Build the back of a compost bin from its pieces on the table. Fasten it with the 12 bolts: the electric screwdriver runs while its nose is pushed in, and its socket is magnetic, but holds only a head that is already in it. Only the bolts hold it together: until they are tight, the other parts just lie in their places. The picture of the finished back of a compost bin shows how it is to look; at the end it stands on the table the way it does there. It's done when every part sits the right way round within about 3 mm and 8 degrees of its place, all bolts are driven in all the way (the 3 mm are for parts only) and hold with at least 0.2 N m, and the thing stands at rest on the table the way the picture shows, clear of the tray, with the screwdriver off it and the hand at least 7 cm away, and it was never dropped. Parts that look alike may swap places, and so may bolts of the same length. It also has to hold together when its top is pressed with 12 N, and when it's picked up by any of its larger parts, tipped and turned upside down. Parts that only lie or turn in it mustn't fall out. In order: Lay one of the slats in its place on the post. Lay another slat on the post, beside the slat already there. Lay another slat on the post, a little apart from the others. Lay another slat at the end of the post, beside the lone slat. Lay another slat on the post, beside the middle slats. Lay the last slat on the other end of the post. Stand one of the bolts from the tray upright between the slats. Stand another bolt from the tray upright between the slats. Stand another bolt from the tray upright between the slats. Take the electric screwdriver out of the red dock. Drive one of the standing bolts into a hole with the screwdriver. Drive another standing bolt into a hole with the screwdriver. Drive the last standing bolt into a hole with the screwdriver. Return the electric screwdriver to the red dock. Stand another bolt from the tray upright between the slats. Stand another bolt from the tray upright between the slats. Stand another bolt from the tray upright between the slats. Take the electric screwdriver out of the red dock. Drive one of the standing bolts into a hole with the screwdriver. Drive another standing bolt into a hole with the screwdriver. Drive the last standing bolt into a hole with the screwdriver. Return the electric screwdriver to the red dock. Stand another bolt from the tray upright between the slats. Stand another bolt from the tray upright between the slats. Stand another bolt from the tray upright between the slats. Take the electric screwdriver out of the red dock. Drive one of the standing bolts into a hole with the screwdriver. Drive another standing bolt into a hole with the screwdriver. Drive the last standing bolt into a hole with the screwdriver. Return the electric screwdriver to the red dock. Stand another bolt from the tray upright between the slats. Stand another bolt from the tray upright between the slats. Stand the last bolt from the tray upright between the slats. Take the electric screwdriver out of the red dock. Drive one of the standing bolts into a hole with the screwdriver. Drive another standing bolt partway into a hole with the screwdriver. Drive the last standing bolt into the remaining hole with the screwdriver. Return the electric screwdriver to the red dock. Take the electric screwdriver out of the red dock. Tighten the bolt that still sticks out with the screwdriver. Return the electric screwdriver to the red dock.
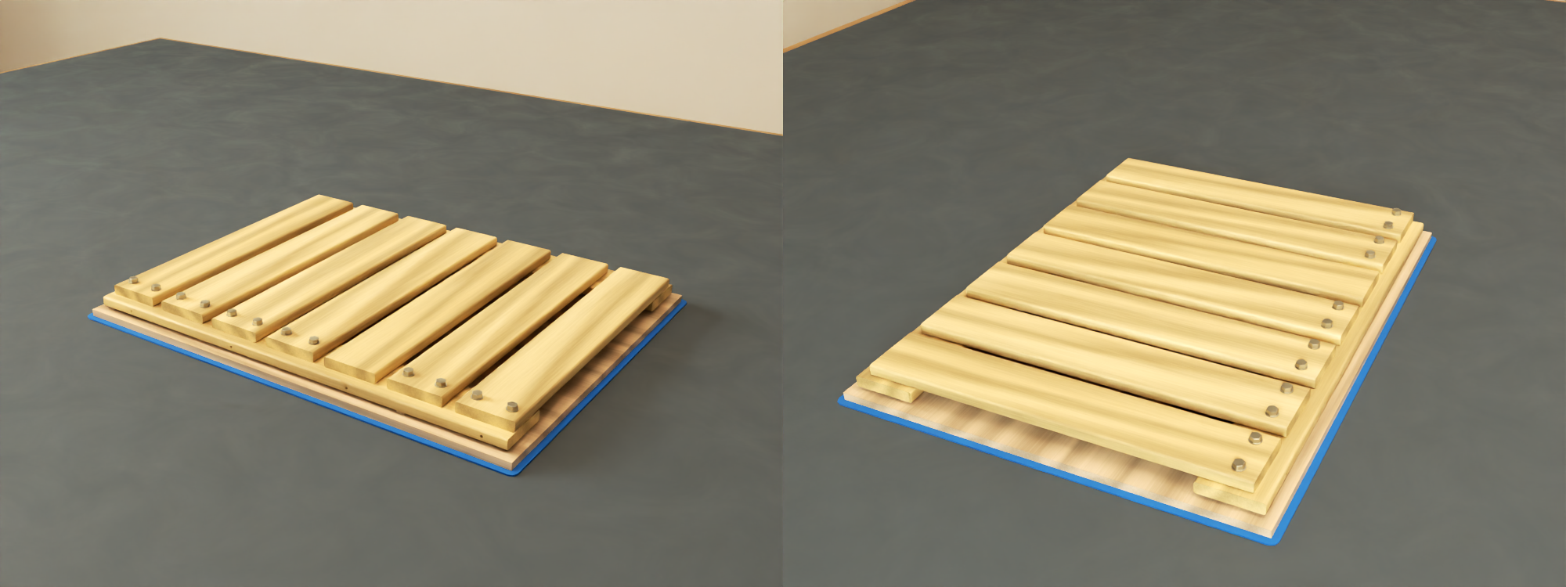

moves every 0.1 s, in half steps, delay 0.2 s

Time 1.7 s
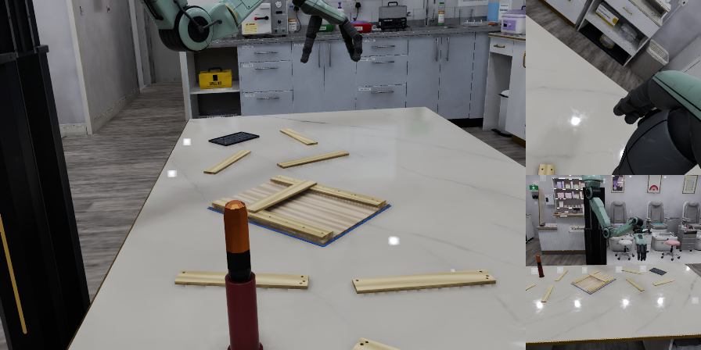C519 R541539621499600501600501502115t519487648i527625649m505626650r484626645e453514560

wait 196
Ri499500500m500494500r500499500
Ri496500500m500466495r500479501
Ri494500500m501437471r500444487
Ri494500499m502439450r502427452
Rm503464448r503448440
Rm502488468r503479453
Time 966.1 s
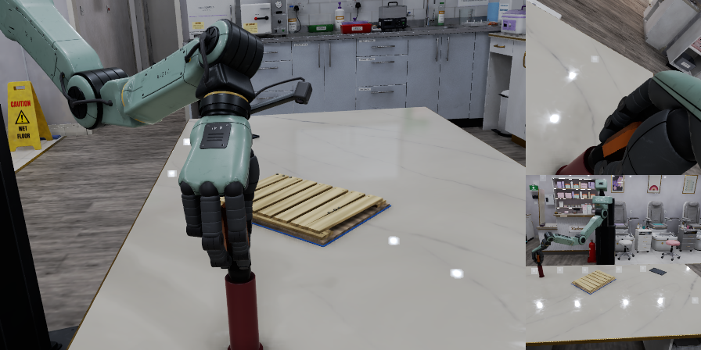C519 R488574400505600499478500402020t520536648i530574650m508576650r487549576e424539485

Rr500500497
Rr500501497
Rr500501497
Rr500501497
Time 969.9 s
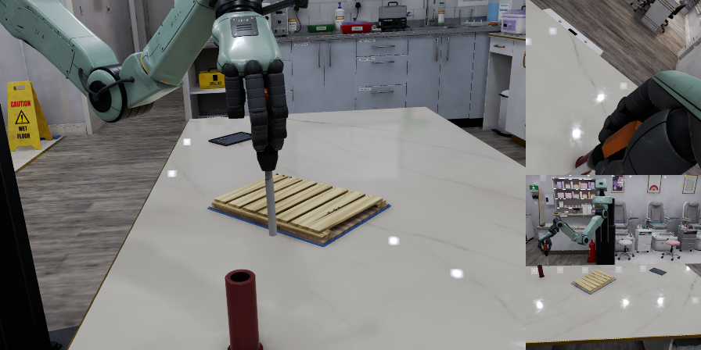C519 R501545430504600500514500401019t519536648i531573650m508575650r487552568e431540497

R539520588500468500500
R538518587501468502500
R539520588501468502500
R539520591502466499500i495476490
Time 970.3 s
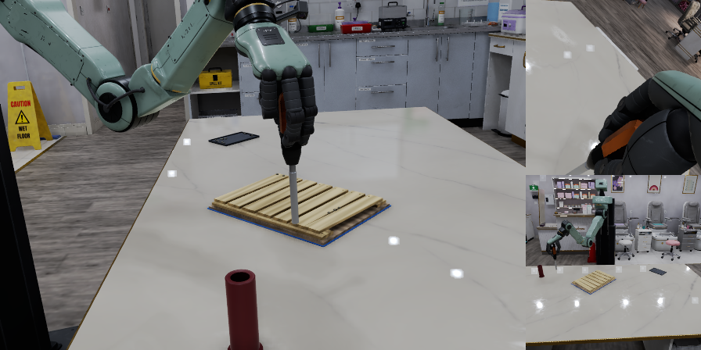C519 R509549450503600501538499408019t520536648i532574650m508575650r487552568e431546506

R536520593502466499500
R535518592500468500500
R535518592501468502500
R536516591501468502500t505538484
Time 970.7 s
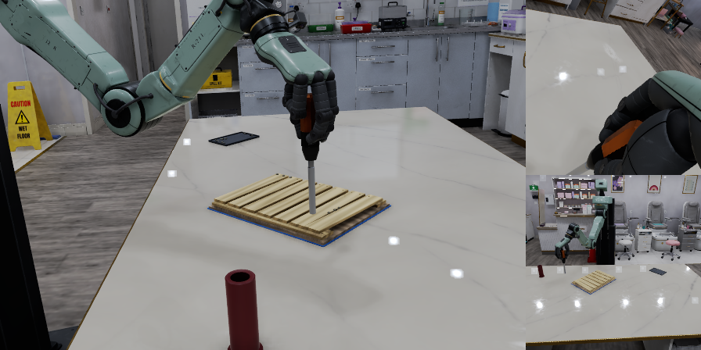C519 R518554470502600501561500421019t521536648i530574650m508575650r487552568e430550515

R538516589500468500500
R535516586500468500500
R531518577500470500500t504538484
R526520563502476499500
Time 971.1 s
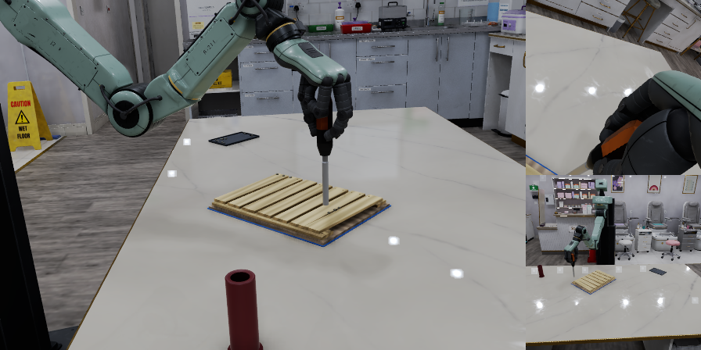C519 R526558491500600501579500438019t521536648i530574650m508575649r487552568e431552522

R516522541502484499500
R507522515
R501514504t504538484
R498504501
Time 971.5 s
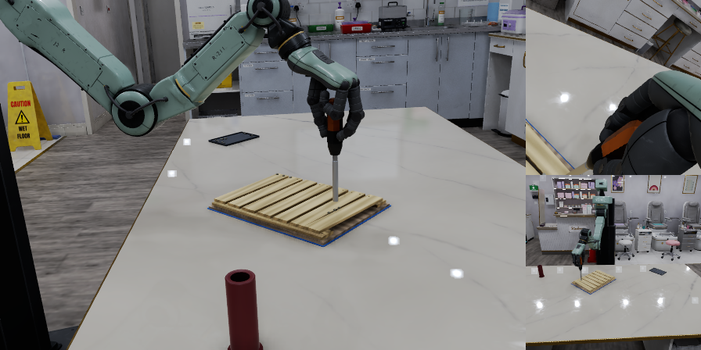C519 R531563502500600501587500451019t521536648i530574650m508575649r487552568e430553526

hold
R500498500t504538484
hold
Ri497476490m500482492
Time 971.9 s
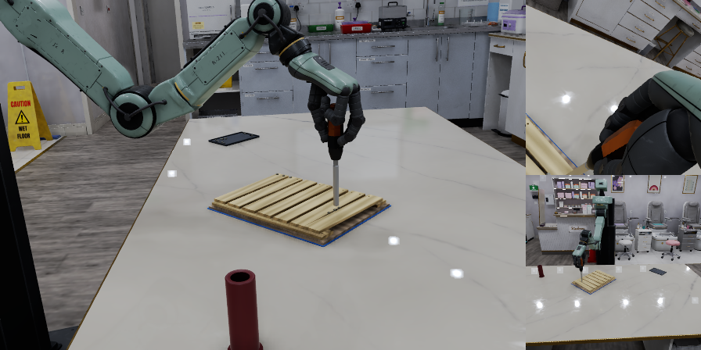C519 R531565503500600501587500451019t521536648i530574650m508575649r487552568e430553526

Rt504538484
hold
hold
hold
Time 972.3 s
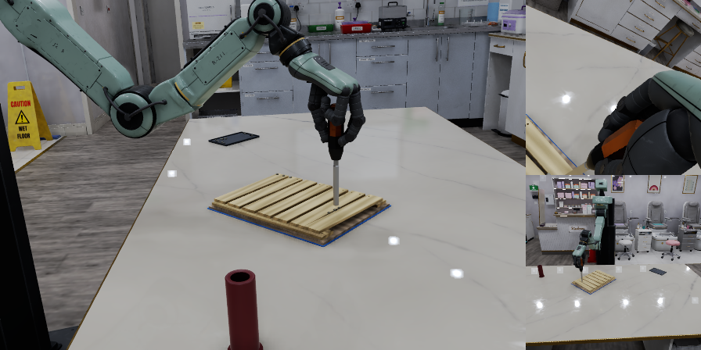C519 R531565503500600501587500451019t519537648i533572650m509576650r487552568e430553526

Rt508537484m498480490
hold
hold
hold
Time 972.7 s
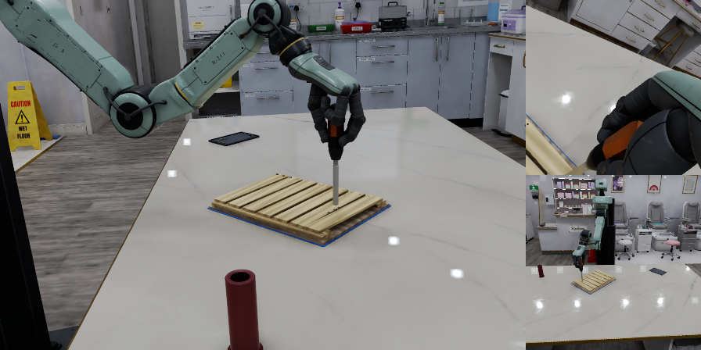C519 R531565503500600501587500451018t518537648i533572650m509576650r487552568e430553526

Rt508538484
hold
hold
Rt508538484m499481491
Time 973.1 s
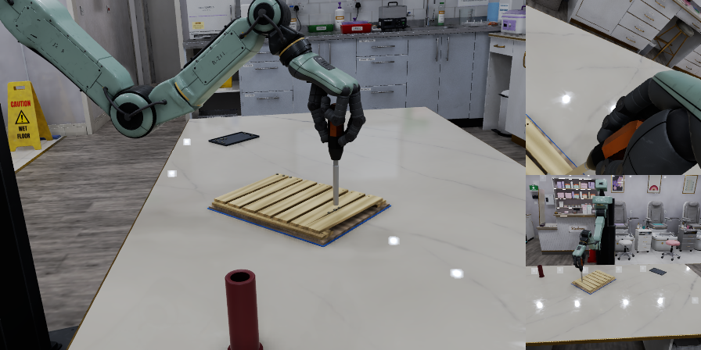C519 R531565503500600501587500451018t519536648i533572650m508575650r487552568e430553526

Ri493477490
hold
hold
hold
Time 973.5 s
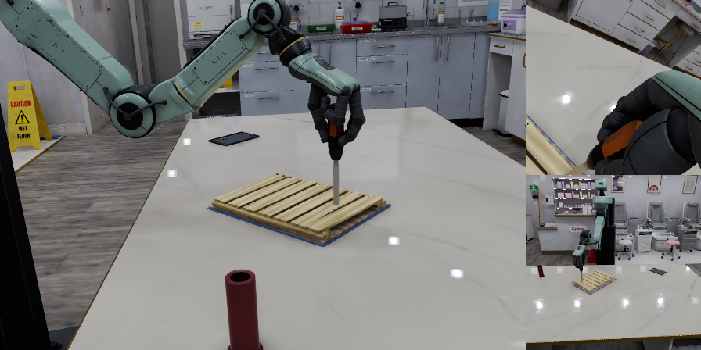C519 R531565503500600501587500451019t519536648i531573650m508575650r487552568e430553526

hold
Rt504538484
Rm500483492
Rt502539484
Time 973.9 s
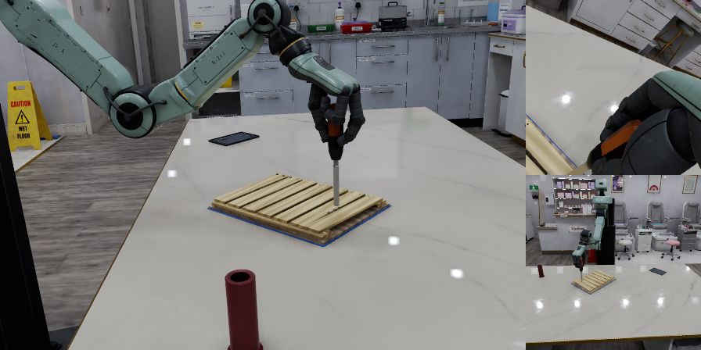C519 R531565503500600501587500451019t523536648i530574650m507574649r487552568e430553526

hold
Rt501539484
hold
Ri497476490
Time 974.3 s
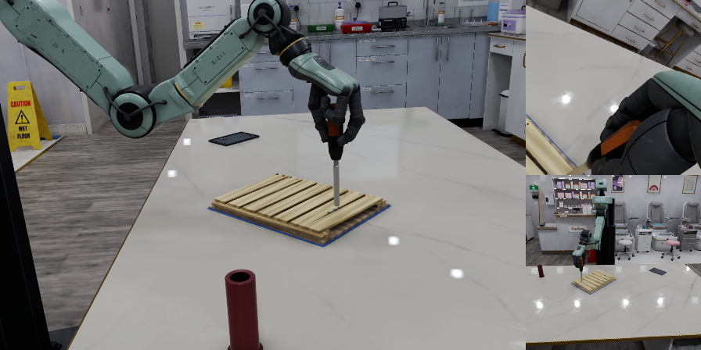C519 R531565503500600501587500451020t523535649i529574650m508574649r487552568e430553526

hold
R500504497
R502512496
R502514496t502539483
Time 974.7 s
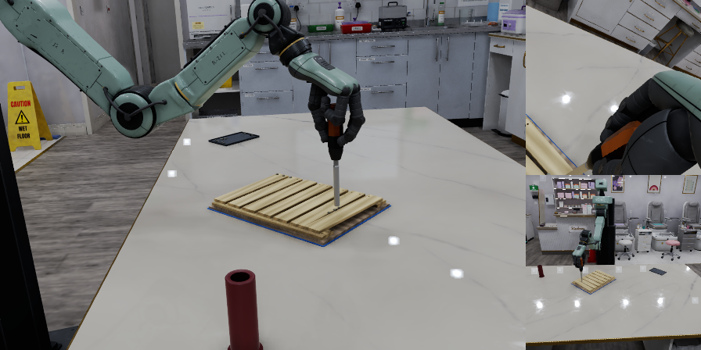C519 R531565503501600501587500451020t522535649i529574650m508574649r487552568e430553526

R500510497
R499508498t501539483
R500506500t502539484
R500502500
